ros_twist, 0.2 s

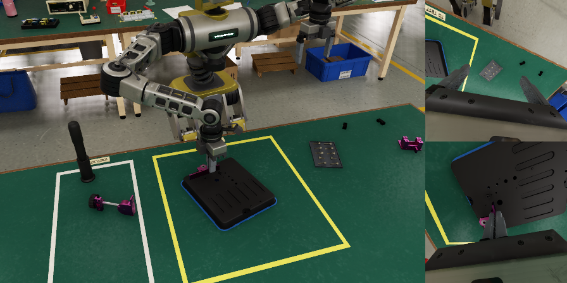R 438 -207 76, 0 0 -100, 100 4 0, 2. L 321 238 324, 0 0 -100, -1 100 0, 110. Base. Camera 1239 -588 841, -72 35 -60, 44 90 0

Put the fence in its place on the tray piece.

right_twist: {linear: {x: 0.055, y: 0.192, z: -0.029}, angular: {x: 0.00, y: -0.01, z: 0.26}}
right_gripper: {position: 0.000}
left_twist: {linear: {x: 0.000, y: 0.000, z: 0.000}, angular: {x: 0.00, y: 0.00, z: 0.00}}
left_gripper: {position: 0.110}
cmd_vel: {linear: {x: 0.000, y: 0.000}, angular: {z: 0.00}}
